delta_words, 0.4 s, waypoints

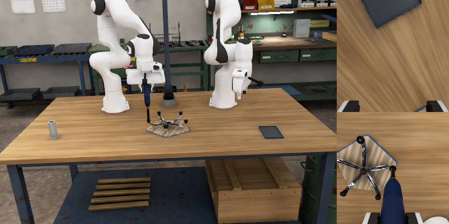R -137 491 1645, -1 100 1, -100 -1 -1, 31. L 372 535 1632, 0 100 0, -49 0 -87, 80. Camera 1493, -1 36 93, 100 4 0

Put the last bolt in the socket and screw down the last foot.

R left 1 down 5 away 1 tipaway 0 close 31
